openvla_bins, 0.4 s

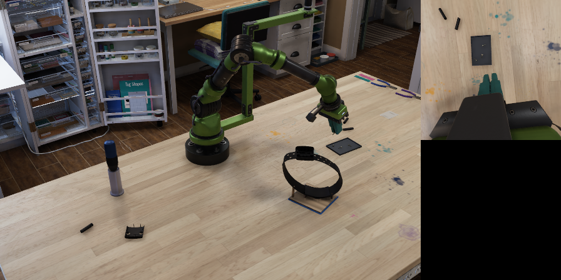R 456 -40 1722, 33 65 68, 61 40 -68, 6. Camera 1757, -3 -86 -52

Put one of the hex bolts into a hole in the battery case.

99 112 65 149 124 88 0
